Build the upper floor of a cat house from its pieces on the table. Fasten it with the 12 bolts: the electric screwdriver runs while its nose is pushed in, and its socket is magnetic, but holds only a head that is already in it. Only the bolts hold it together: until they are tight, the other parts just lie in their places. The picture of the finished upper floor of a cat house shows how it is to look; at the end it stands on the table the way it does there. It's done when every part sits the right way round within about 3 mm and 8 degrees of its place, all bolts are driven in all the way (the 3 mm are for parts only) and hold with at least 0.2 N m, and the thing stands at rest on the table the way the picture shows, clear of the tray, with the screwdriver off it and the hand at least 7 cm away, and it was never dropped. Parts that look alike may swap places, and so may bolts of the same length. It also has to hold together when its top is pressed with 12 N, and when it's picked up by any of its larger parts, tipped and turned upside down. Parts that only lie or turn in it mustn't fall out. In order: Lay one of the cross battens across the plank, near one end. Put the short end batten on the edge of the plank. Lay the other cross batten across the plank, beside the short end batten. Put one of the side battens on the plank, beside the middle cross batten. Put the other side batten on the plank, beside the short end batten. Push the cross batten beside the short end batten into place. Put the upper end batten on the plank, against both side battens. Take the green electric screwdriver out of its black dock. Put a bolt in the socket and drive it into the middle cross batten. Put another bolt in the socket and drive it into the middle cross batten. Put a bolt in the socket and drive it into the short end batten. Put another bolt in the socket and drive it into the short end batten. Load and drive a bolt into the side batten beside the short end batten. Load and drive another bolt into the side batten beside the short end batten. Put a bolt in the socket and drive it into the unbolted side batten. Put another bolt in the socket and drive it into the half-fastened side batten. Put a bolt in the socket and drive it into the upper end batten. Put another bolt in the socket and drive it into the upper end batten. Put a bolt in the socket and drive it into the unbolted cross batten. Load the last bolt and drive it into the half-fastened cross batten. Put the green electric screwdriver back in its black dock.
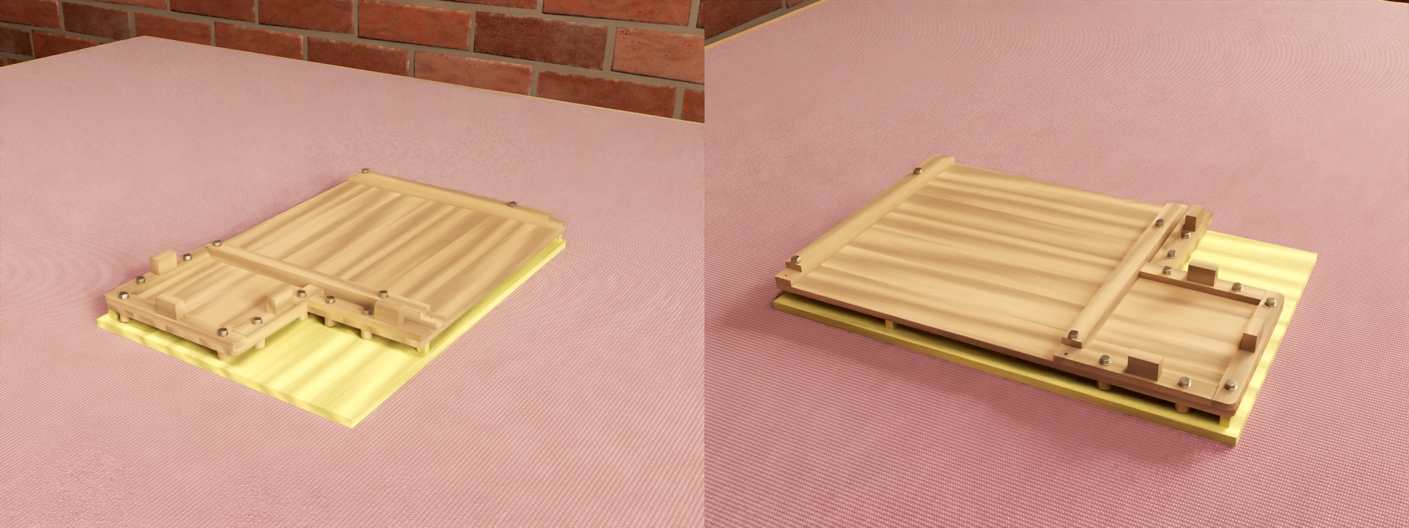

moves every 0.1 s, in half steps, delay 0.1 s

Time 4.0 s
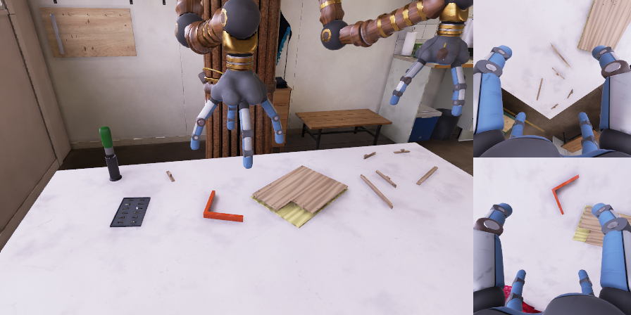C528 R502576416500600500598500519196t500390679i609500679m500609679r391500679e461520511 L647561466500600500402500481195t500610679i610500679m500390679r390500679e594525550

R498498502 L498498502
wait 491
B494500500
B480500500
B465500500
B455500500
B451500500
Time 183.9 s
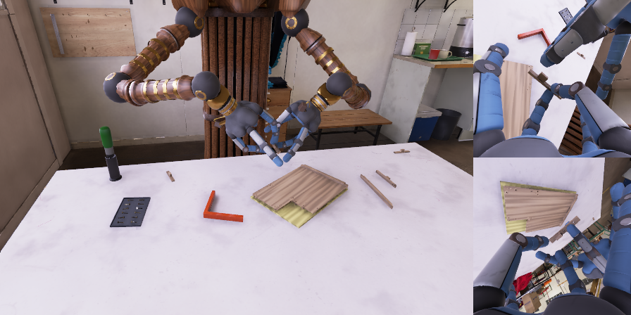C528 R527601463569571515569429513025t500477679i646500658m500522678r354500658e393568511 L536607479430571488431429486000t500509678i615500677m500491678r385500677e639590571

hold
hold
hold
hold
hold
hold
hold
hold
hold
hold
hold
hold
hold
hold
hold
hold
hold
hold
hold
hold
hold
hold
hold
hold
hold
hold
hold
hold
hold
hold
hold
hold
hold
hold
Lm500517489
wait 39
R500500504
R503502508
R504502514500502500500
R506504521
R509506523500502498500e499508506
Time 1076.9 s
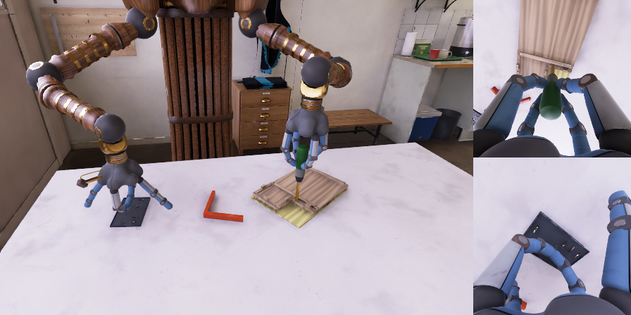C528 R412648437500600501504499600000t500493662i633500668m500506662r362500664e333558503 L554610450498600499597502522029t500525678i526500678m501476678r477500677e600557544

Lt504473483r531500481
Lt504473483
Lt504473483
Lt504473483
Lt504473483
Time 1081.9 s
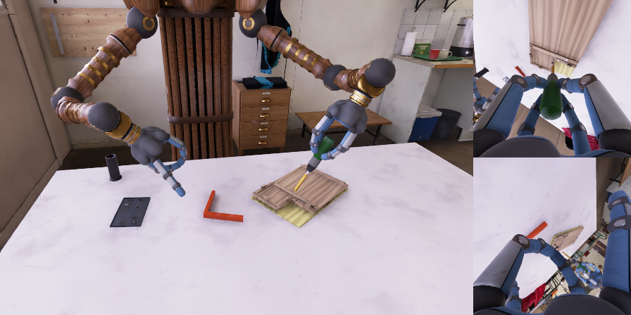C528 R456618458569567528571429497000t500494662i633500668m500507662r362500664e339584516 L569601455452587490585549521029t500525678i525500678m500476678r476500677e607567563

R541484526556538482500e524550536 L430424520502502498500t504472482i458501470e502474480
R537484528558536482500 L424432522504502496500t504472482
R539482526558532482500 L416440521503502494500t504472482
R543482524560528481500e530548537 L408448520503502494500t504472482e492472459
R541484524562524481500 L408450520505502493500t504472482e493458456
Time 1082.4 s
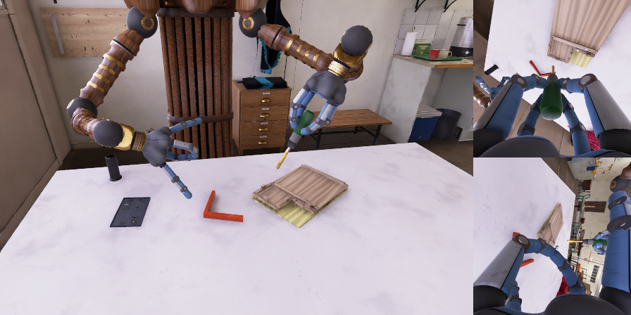C528 R467614463586542529551436442000t500494662i633500668m500507662r362500664e345598527 L552584459455589492587546521029t500525678i525500678m500476678r476500677e608561558

R539486524564520481500 L408448520505502491500t504472482e499432456
R541484522562518481500 L408450522503500490500t504472482i457501470e495432452
R538484520558516482500 L408454522503500490500t504472483
R532484519549514485500 L405454518503500492500t504472483e469454439
R526482515535510488500 L403452514501500492500t504472482i458501471
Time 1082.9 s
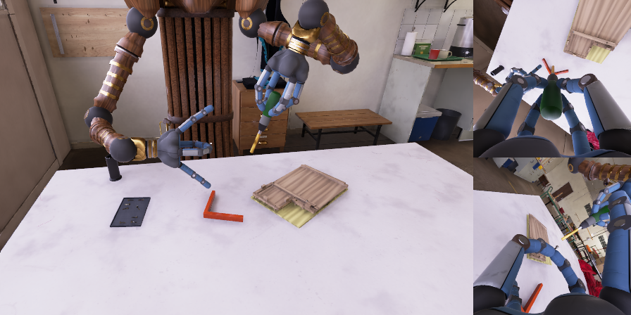C528 R480608469597506524525483405000t500494662i633500668m500507662r362500664e354611539 L524570465465594495591535522029t500525678i525500678m500476678r476500677e606546545

R515482510519506494500 L407456518499500490500t504472482
R509486507508502497500 L412460521499500492500t504472483e460456442
R502488504 L418462519499500492500t504472483
R500492502 L429466514499500492500t504472483
L451476509t504472483r530498482
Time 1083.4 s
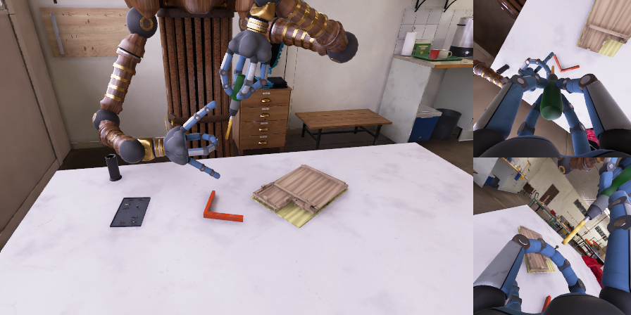C528 R485603471598496520520500402000t500494662i633500668m500507662r362500664e358615544 L500559470474597495594526522029t500525678i525500678m500476678r476500677e595532529

L471484507500500498500t504472482i458501470
L488492505t504472482
L498496504t504472482
Lt504472482m500539472
Lt504472482
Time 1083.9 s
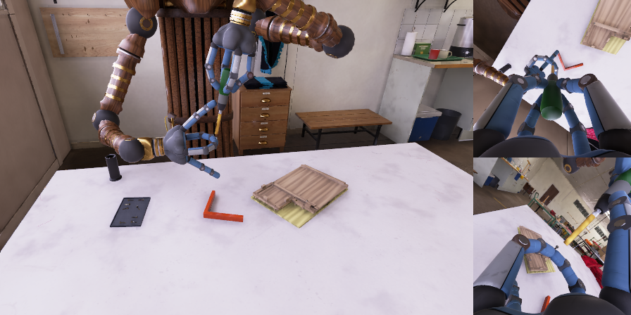C528 R485603471598496520520500402000t500494662i633500668m500507662r362500664e358615544 L492556471477597495595523523029t500525678i525500678m500476678r476500678e590528524

Lt504472482
Lt504472482
Lt504472482i458501471
Lt504472482
Lt504472482
Rm500499500 Lt504472482
Lt504472482
Lt504472482
Lt504472482
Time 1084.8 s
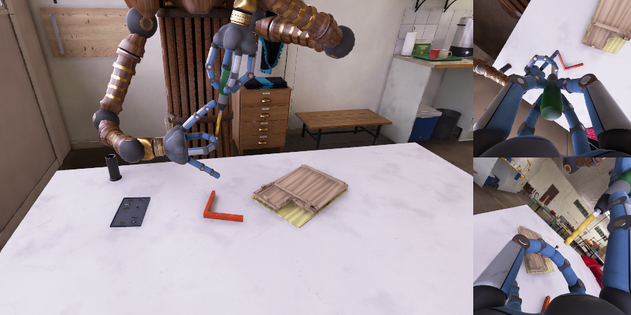C528 R485603471598496520520500402000t500493663i633500668m500506663r362500664e358615544 L492556471477597495595524523029t500525678i525500678m500476678r476500678e590528524

Lt504472482
Lt504472482
Lt504472482
Lt504472482
Lt504472482
Lt504472482
Lt504472482
Lt504472482
Lt504472482
Lt504472482
Lt504472482
Lt504472482
Lt504472482
Lt504472482
Lt504472482
Lt504472482
Lt504472482
Lt504472482
Lt504472482
Lt504472482
Lt504472482
Lt504472482
Lt504472482
Lt504472482r530498481
Lt504472482
Lt504472482
Lt504472482
Lt504472482
Lt504472482
Lt504472482
Lt504472482
Lt504472482
Lt504472482
Lt504472482
Lt504472482
Lt504472482i459501471
Lt504472482
Lt504472482
Lt504472482i458501471
Lt504472482
Lt504472482
Lt504472482
Lt504472482
Lt504472482
Lt504472482
Lt504472482
Lt504472482
Lt504472482
Lt504472482
R500496500 Lt504472482
R498492498e493490487 Lt504472482
R498490498498500502500 Lt504472482
R498490498498500504500 Lt504472482r530499481
R498490496 Lt504472482
R498490496 Lt504472482
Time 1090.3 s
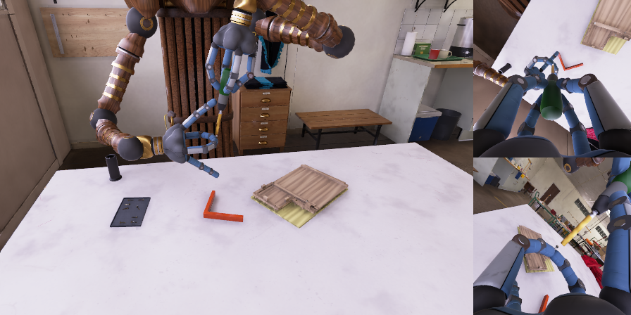C528 R485602470598498520520499402000t500493663i633500668m500506663r362500664e356613542 L492556471477597495595524523029t500525678i525500678m500476678r476500678e590528524

R498492500 Lt504472482m501539471
R498494502 Lt504472482
R498494502 Lt504472482i459501472
R500492502 Lt504472482
R502492504 Lt504472482
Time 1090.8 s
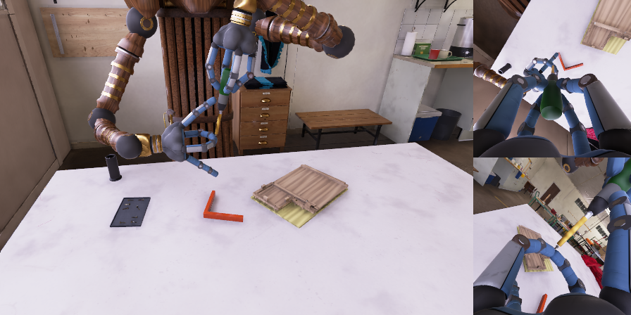C528 R484600469598498520520500402000t500493663i633500668m500506663r362500664e355612541 L492556471477597495595524523029t500525678i525501678m501476678r476500678e590528524

R502494504 L500496502500496500500t504472482i459500472
L500496504504474502500t504472482e502494502
R502496502 L498498504510448503500t504472482
R504494504 L500500504515428504500t504472482e502494502
R504494504t500502498 L500500502517418504500t504472482
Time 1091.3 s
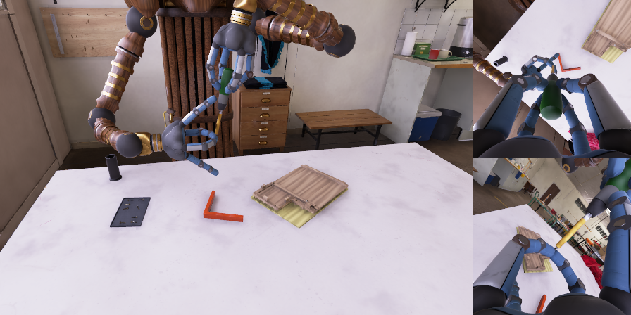C528 R484599469598498520520500402000t500493663i633500668m500507663r362500664e355611540 L492556471477597494587523543029t500525678i525501678m501476678r476500678e591527524

L500498502517414504500t504472482i458500471e502490500
R500496502 L498498502517412506500t504472482
Rm501498499 L500498502517412506500t504472482e500490500
R500496502 L500496502519414504500t504472482
R502496504 L500496504517420504500t504472482m500540471
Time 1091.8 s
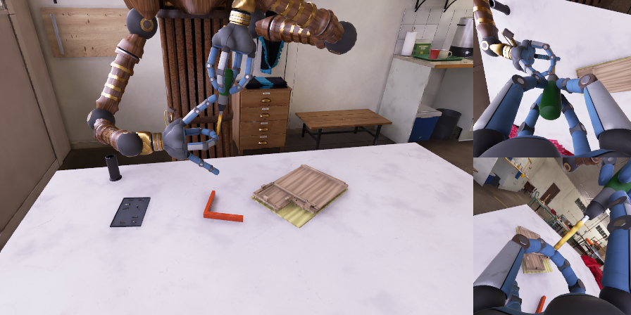C528 R485598469598498520520500402000t500493663i633500668m499507663r362500664e355612540 L492556471479597492525513596029t500525678i525500678m501476678r476500677e592524524

R502496502 L500496504513436505500t504472482e500492500
R500496502 L500496502506468503500t504472483
R500496502 L500498502494524501500t504472482
L500498502484570498500t504472482
L500498502481586496500t504472482e500514500
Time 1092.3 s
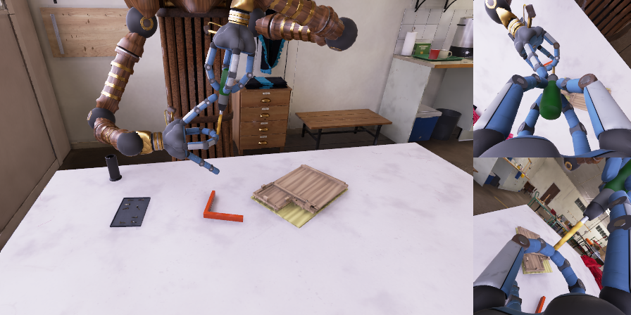C528 R485598469598498520520500402000t500493663i633500668m500507663r362500664e355611540 L492556471480598492489506599029t500525678i525500678m501476678r476500677e591522524

R498498502 L500500502481588496500t504472482
L500498502481588496500t504472482e498514500
L498498504481588496500t504472482
R501500506 L499500506481588496500t504472482
L500500504481586496500t504472482e496512496
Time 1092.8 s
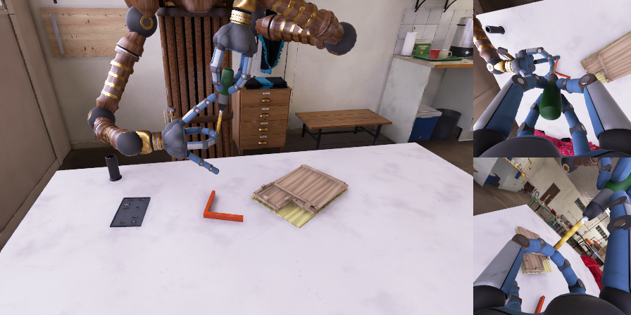C528 R485597469598498520520499402000t500493663i633500668m500507663r362500664e355611540 L492556471478597493567521571029t500525678i525500678m501476678r476500677e591526525

L500498502481586496500t504472482
L498496502486566498500t504472483i459500472
L498496502500502500500t504472483e498498498
L500498504508460503500t504472482i458500471
R500496502 L500498504502486502500t504472482
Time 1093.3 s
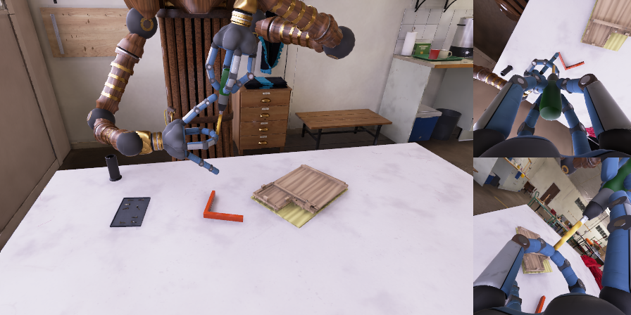C528 R485598469598498520520500402000t500493663i633500668m500507663r362500664e355612540 L492556471477597495594524523029t500525678i525500678m501476678r476500677e591528524

L498498502496520500500t504472483
L498498502496518500500t504472482
Lt504472482
Rm501498498 Lt504472483r530500482
Lt504472483
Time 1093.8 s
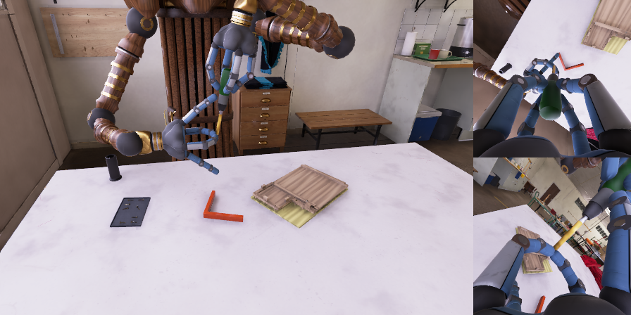C528 R485598469598498520520500402000t500493663i633500668m500507663r362500664e355612540 L492556471476597495594524523029t500525678i525500678m501476678r476500677e591528524

Lt504472483
Lt504472483
R498502502 Lt504472483
R498506502 Lt504472483
R498508502 L500498502t504472482i458500470m500540471
R498508502 Lt504472482
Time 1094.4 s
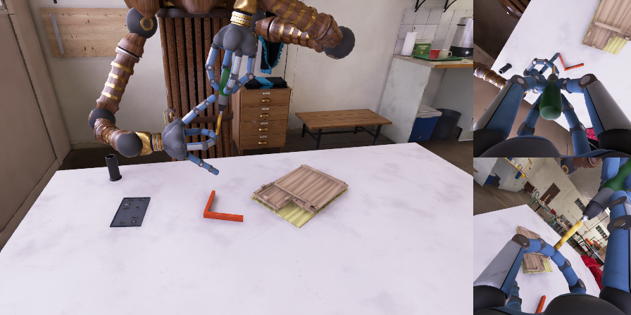C528 R485598469598498520520500402000t500493663i633500668m501508663r362500664e355612540 L492556471476597495594524523029t500525678i525500678m501476678r476500678e591529524

Lt504472482
Lt504472483
Lt504472483
Lt504472483
Rm499497498 Lt504472483i457500470
Lt504472483
Lt504472483i458500471
Lt504472482
Lt504472482
